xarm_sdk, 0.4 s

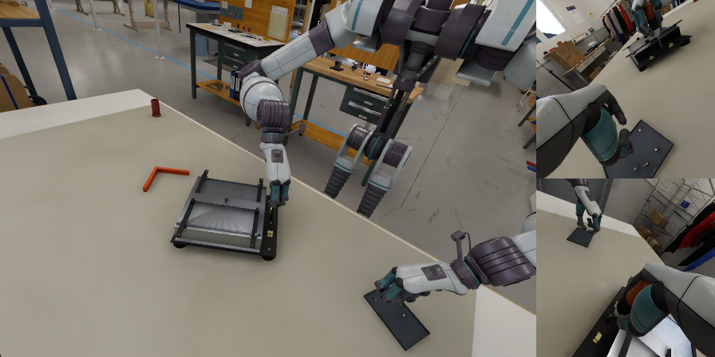R 551 -118 133, -2 1 -100, 70 71 -1, 21, tips 21 34 153, 34 78 154, 9 73 154. L 559 287 58, 8 -9 -99, -65 75 -12, 1, tips 24 -42 133, 27 -75 135, 9 -54 92. Base. Camera 1074 167 652, -68 -42 -60, -61 78 15
right.set_servo_cartesian([551.2, -118.4, 133.2, -179.5, -1.4, 135.3])
right.set_gripper_position(148)
right.move_thumb(20.8, 34.3, 153.1)
right.move_index(34.1, 78.1, 154.2)
right.move_middle(9.3, 72.6, 153.7)
left.set_servo_cartesian([559.4, 287.3, 57.6, -173.4, 0.1, -139.4])
left.set_gripper_position(10)
left.move_thumb(24.2, -42.5, 133.3)
left.move_index(26.8, -74.7, 135.4)
left.move_middle(8.7, -53.9, 92.4)
base.move(0.0, 0.0, 0.0)

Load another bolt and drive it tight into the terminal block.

right.set_servo_cartesian([552.1, -121.5, 133.4, -179.6, -1.4, 135.3])
right.set_gripper_position(43)
right.move_thumb(25.4, 57.3, 146.6)
right.move_index(30.9, 61.3, 148.0)
right.move_middle(9.2, 70.6, 152.9)
left.set_servo_cartesian([559.3, 287.4, 57.3, -173.4, 0.1, -139.4])
left.set_gripper_position(13)
left.move_thumb(24.3, -42.5, 133.3)
left.move_index(27.0, -74.8, 135.3)
left.move_middle(8.7, -54.1, 92.1)
base.move(0.1, -0.1, 0.0)
